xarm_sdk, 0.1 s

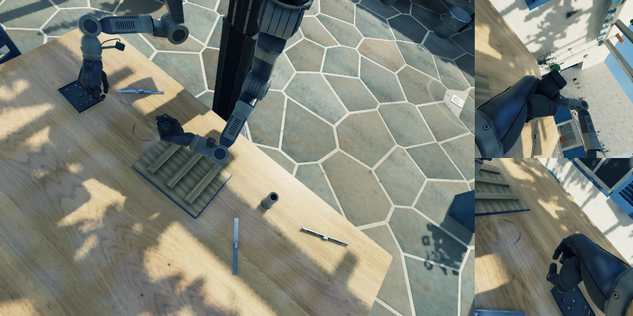R 434 -220 91, 0 11 -99, 85 53 6, 1, tips 17 35 106, 19 59 108, 7 44 74, -10 40 66, -21 39 59. L 383 48 202, -30 -91 29, -94 33 8, 0, tips 36 -65 102, 20 -36 71, 5 -34 71, -9 -29 67, -21 -28 66. Base. Camera 665 458 907, -42 -15 -89, -63 76 17
right.set_servo_cartesian([434.2, -220.0, 90.8, 176.5, -5.5, 122.2])
right.set_gripper_position(12)
right.move_thumb(17.4, 34.9, 106.0)
right.move_index(18.7, 58.9, 108.0)
right.move_middle(6.6, 43.5, 73.8)
right.move_ring(-9.9, 39.7, 66.1)
right.move_little(-20.9, 38.8, 59.3)
left.set_servo_cartesian([383.4, 47.5, 202.1, 15.7, -72.5, 55.5])
left.set_gripper_position(0)
left.move_thumb(36.0, -65.3, 101.7)
left.move_index(19.7, -35.5, 71.0)
left.move_middle(5.5, -34.2, 70.8)
left.move_ring(-9.0, -29.4, 66.7)
left.move_little(-21.2, -28.4, 65.5)
base.move(0.0, 0.0, 0.0)

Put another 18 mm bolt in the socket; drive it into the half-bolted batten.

right.set_servo_cartesian([443.6, -250.8, 84.2, 176.5, -7.0, 107.7])
right.set_gripper_position(9)
right.move_thumb(17.2, 34.2, 106.2)
right.move_index(18.7, 58.9, 107.9)
right.move_middle(6.6, 43.6, 73.9)
right.move_little(-20.8, 38.9, 58.9)
left.set_servo_cartesian([403.9, 57.7, 201.9, 23.9, -66.0, 47.9])
left.move_thumb(34.0, -70.3, 98.7)
left.move_index(21.4, -43.5, 55.9)
left.move_middle(5.4, -42.2, 56.7)
left.move_ring(-10.0, -41.3, 54.5)
left.move_little(-22.0, -40.4, 45.1)
base.move(0.0, 0.1, 0.0)
